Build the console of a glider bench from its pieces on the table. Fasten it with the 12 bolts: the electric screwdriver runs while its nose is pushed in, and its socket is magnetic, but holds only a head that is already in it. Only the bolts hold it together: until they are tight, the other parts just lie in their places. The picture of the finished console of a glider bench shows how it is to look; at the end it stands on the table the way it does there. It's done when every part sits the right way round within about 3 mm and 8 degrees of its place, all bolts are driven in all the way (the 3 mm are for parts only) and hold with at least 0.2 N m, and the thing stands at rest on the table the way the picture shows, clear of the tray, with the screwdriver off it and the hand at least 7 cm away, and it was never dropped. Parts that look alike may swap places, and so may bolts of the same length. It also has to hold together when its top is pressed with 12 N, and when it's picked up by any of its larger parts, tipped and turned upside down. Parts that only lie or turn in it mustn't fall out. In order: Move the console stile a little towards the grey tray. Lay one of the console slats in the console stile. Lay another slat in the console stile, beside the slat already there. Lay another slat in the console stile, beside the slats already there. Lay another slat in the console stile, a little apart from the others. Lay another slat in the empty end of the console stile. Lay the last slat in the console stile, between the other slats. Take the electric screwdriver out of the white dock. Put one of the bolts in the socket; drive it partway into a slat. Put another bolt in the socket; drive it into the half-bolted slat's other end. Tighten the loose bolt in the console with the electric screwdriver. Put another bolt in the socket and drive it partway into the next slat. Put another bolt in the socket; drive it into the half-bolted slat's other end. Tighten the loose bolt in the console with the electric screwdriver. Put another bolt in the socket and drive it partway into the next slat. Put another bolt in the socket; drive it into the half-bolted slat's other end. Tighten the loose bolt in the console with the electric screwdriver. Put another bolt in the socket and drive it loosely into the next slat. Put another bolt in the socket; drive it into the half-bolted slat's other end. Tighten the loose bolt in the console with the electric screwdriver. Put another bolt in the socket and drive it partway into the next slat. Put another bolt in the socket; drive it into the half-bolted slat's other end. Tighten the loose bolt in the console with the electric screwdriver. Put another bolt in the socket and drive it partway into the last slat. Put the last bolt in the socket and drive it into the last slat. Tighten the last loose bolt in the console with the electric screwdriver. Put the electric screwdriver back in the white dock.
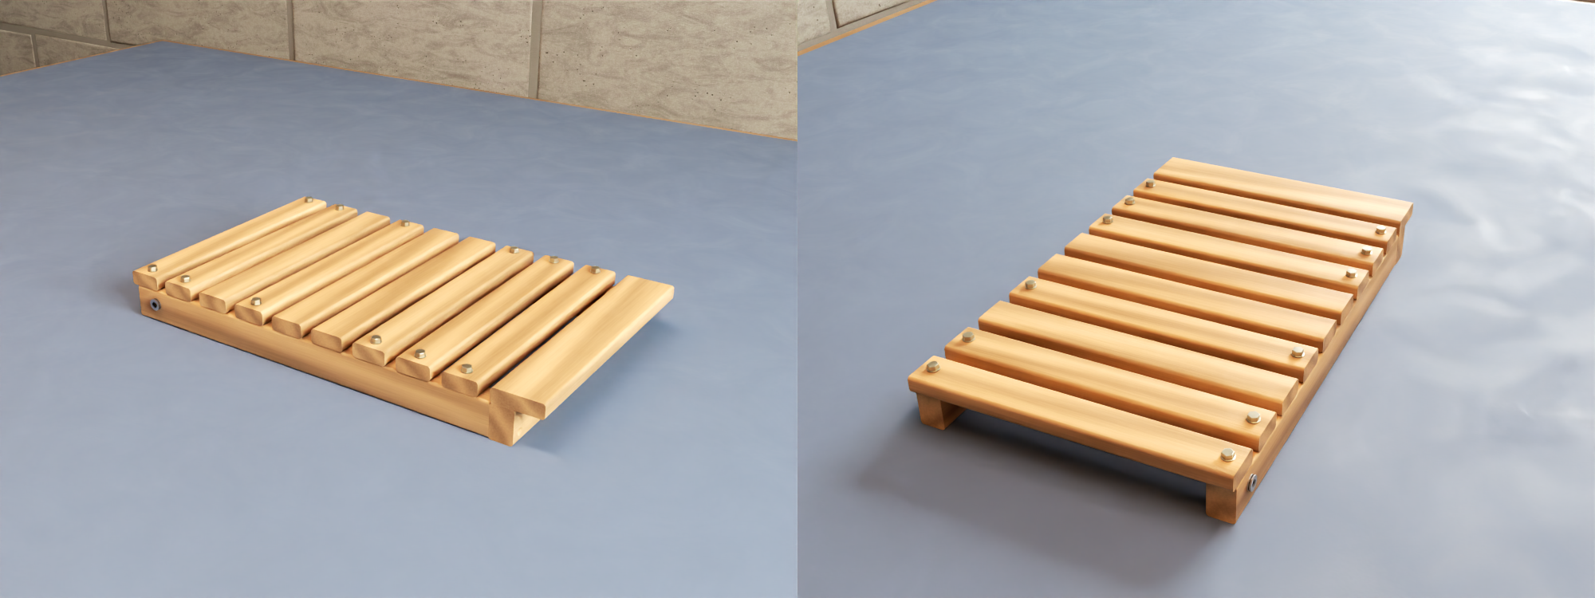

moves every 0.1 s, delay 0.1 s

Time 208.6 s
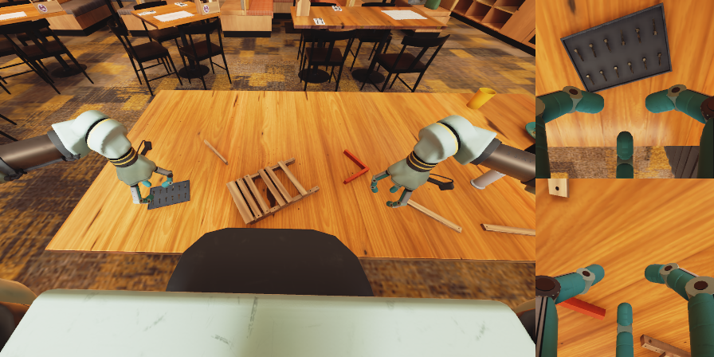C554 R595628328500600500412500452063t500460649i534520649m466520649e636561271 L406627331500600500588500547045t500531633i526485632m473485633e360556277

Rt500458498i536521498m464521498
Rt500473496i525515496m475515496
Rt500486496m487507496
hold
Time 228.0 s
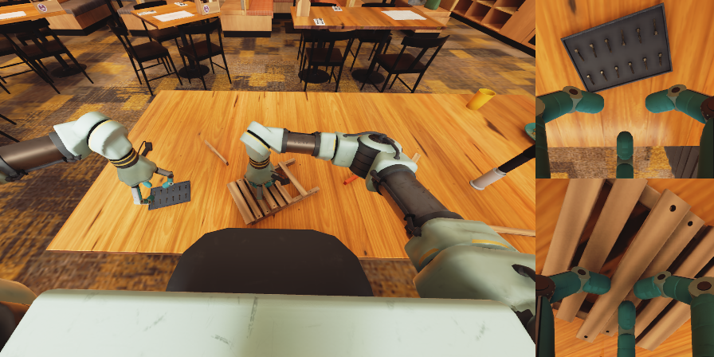C554 R492640340500600500412500453023t500476633i514510631m487510631e561580323 L406628331501600500588500547045t500531633i526485632m473485633e361557277

R503507499
hold
R501503499
hold
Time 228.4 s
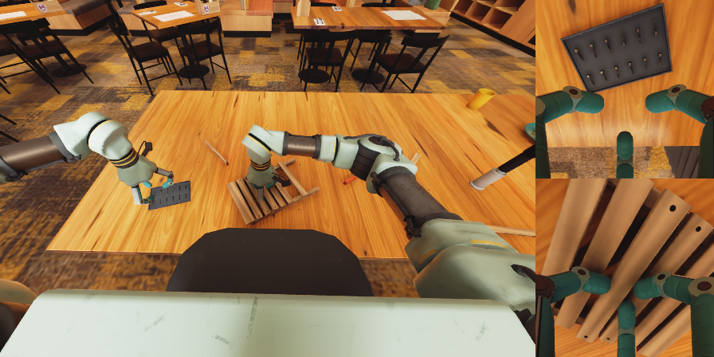C554 R493643340500600500412500453023t500476633i514510631m487510631e561582323 L406628330501600500588500547045t500531633i526485632m473485633e361557277

R501499499
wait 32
Rt500503499i499498499m501498499
Rt500501500i500499500m500499500
Rt500499500i501501500m499501500
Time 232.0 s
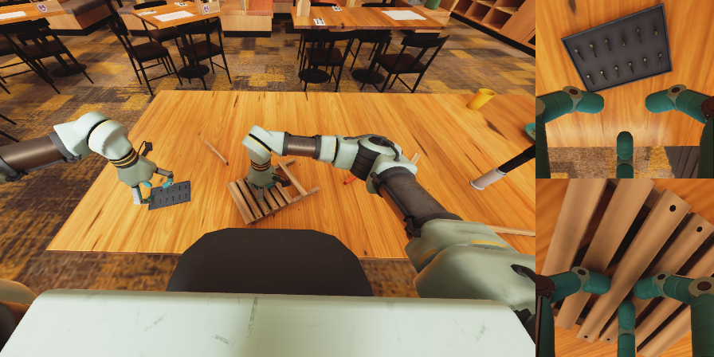C554 R493642340500600500412500453023t500476633i514510631m487510631e561582323 L406628330501600500588500547045t500531633i526485632m473485633e361557277

Rt500497500i502501500m498501500
Rt500496500i504502500m496502500
Ri507503501m492503501
Rt500499500
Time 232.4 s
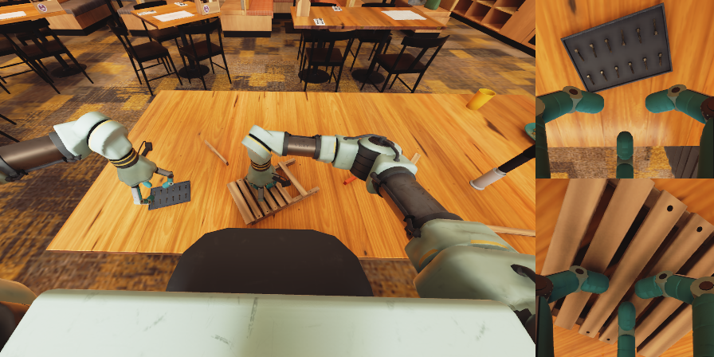C554 R493642340500600500412500453029t500473633i517511631m484511631e561582323 L406628331501600500588500547045t500531633i526485632m473485633e361557277

Ri505502501
Rm497501501
hold
R501494499t500497499i504502500m495502500
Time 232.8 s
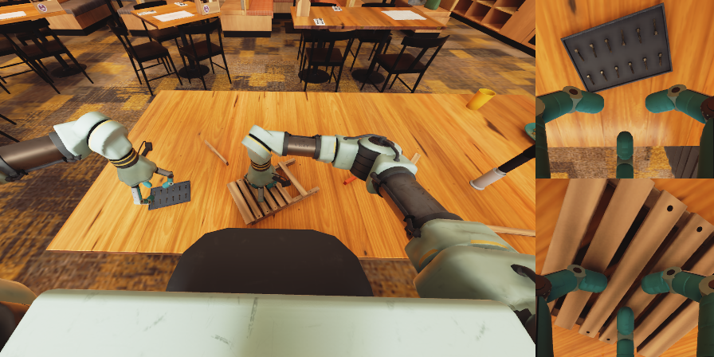C554 R493642340500600500412500453038t500472633i523514633m478514632e561582323 L406628331501600500588500547045t500531633i526485632m473485633e361557277

R500481500i504502500m496502500
R506468500t500497500
R523466497
R543472493i501500500
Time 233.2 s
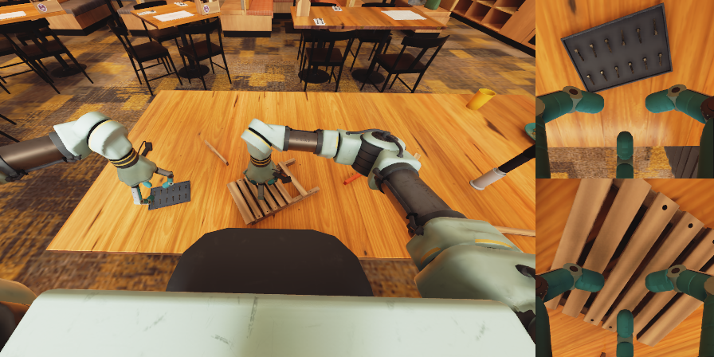C554 R495635340500600501412500452045t500469633i526516633m474516632e564577324 L406628330501600500588499547045t500531633i526485632m473485633e361557277

R558483491
R565490491500500501500
R569495491
R570497491
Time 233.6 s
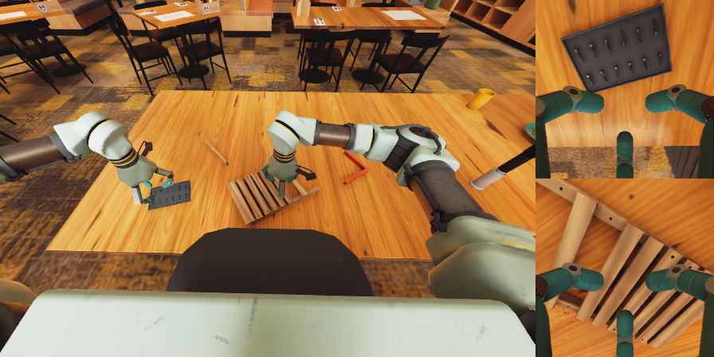C554 R515631337499600501412500453046t500469633i527516633m474516632e583574320 L406628331501600500588500547045t500531633i526485632m473485633e361557277

R570497490
R569498490
R568498490
R568498491
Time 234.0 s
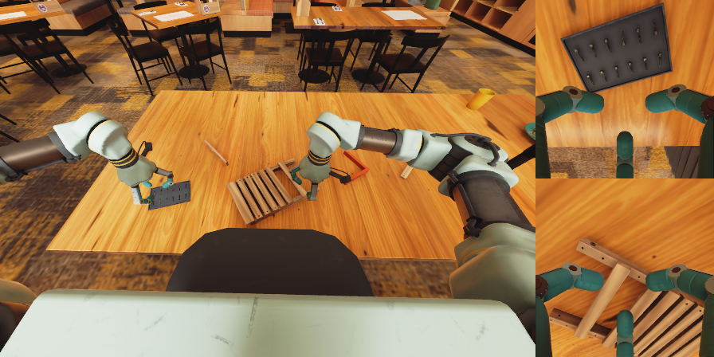C554 R540630334499600501412499453046t500469633i527516633m474516632e604572310 L406628331501600500588500547045t500531633i526485632m473485633e361557277

R570498491
R571497491
R570495490
R568494488499500500500
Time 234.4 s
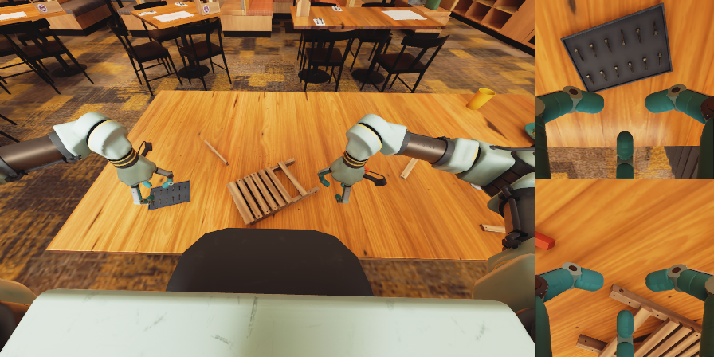C554 R563629332499600501412499453046t500469633i527516633m474516632e621568295 L406628331501600500588500547045t500531633i526485632m473485633e361557277

R567495487
R566496488
R564497491
R557497494
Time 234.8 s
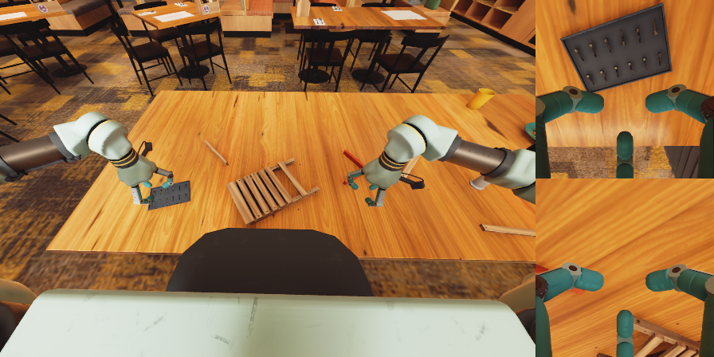C554 R583628328499600500412499453046t500469633i527516633m474516632e633564278 L406628331501600500588500547045t500531633i526485632m473485633e361557277

R543498496
R527498496
R514498497
hold
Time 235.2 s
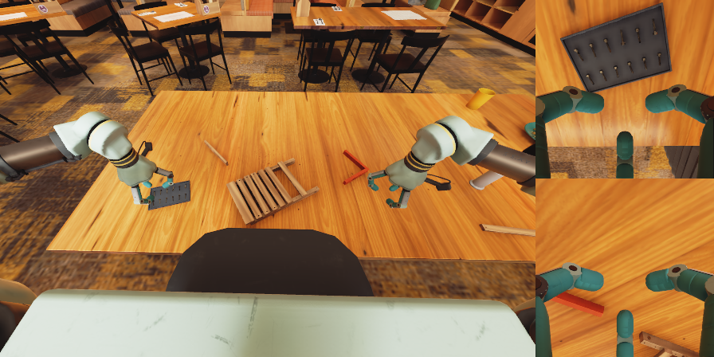C554 R594628327499600500412499453046t500469633i527516633m474516632e636562271 L406628331500600500588500547045t500531633i526485632m473485633e360557278

hold
R500499499
hold
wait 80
B498500493
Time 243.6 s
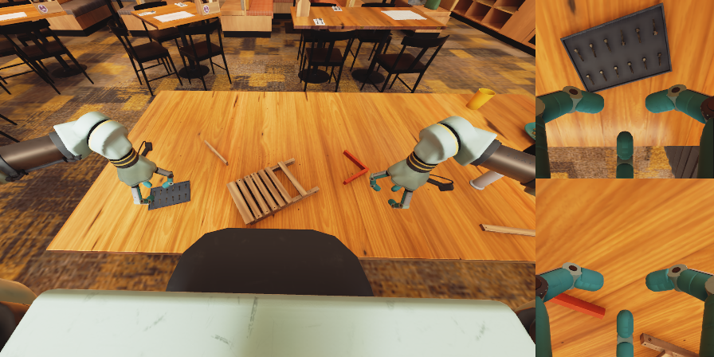C554 R595628327499600500412499453046t500469633i527516633m474516632e636562271 L406628331500600500588500547045t500531633i526485632m473485633e361557278

B495499477
B491498460
B488497449
B488497449
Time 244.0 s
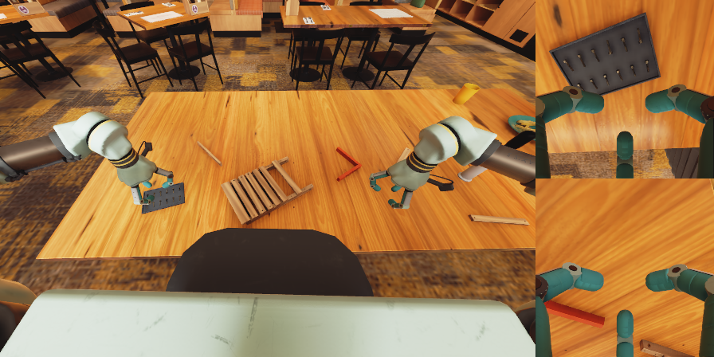C555 R595628327499600500412499453046t500469633i527516633m474516632e637562270 L406628330501600500588499547045t500531633i526485632m473485633e361557277

B491498459
B495499478
B498500486
B498499478
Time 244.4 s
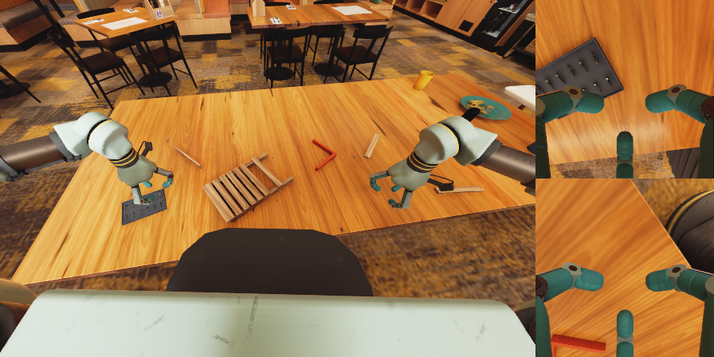C554 R594628328499600500412499453046t500469633i527516633m474516632e636562271 L405627331500600500588500547045t500531633i526485632m473485633e360557279

B497498460
B497497450
B497497449
B497498460
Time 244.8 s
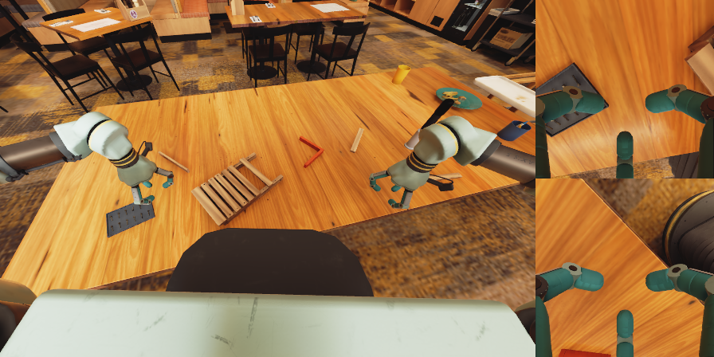C554 R595628327499600500412499453046t500469633i527516633m474516632e636562270 L406628331500600500588500547045t500531633i526485632m473485633e360557277

B498499477
B500500486
B502500477
B503500461
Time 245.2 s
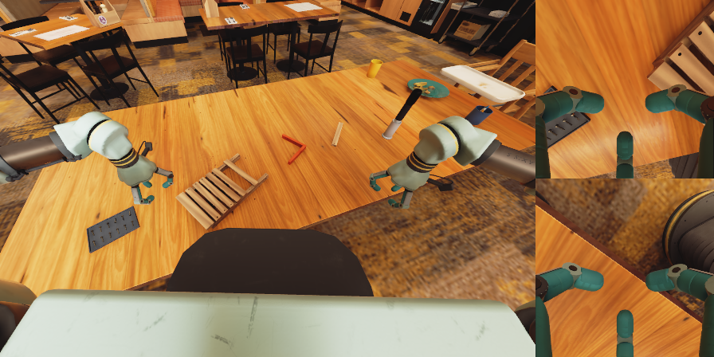C554 R594628328499600500412499453046t500469633i527516633m474516632e637562269 L405628331500600500588500547045t500531633i526485632m473485633e361557280

B503500450
B503499450
B503499459
B501500477
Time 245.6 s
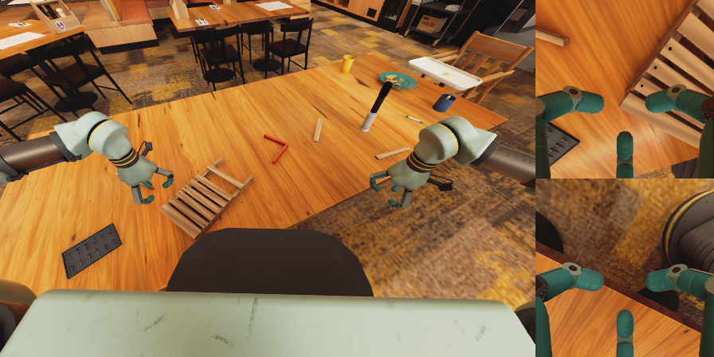C554 R595628327499600500412499453046t500469633i527516633m474516632e637562269 L406628331500600500588500547045t500531633i526485632m473485633e361557279

hold
hold
hold
hold
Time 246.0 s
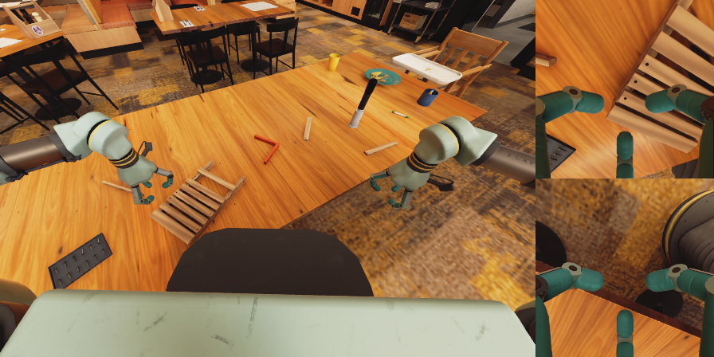C554 R595628327499600500412499453046t500469633i527516633m474516632e637562271 L406628331500600500588500547045t500531633i526485632m473485633e361557278

hold
hold
hold
hold
